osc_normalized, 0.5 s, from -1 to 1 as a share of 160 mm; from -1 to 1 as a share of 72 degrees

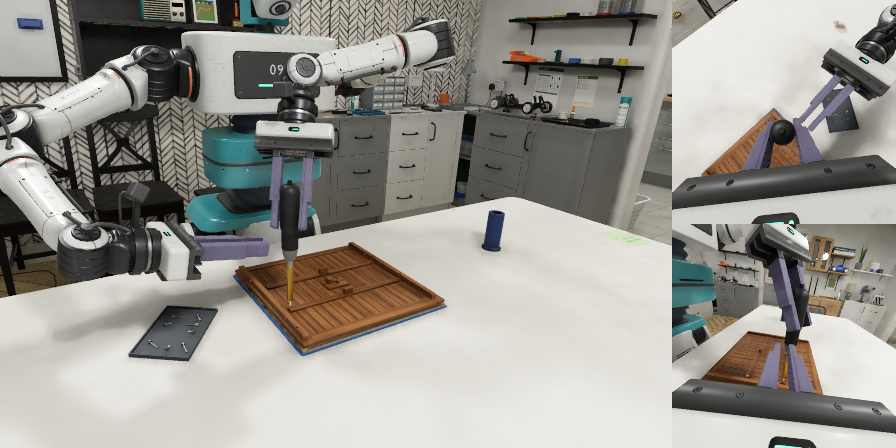R 438 -173 149, -7 98 -18, 100 7 0, 14. L 458 -126 192, 40 -28 -88, -57 -82 0, 34. Base. Camera 1107 -431 457, -80 49 -35, 51 86 3

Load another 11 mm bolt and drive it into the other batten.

[0.000, 0.000, 0.000, 0.000, 0.000, 0.000, 0.78, 0.009, -0.003, -0.055, 0.000, 0.000, 0.000, 0.99, 0.000, 0.000, 0.000]
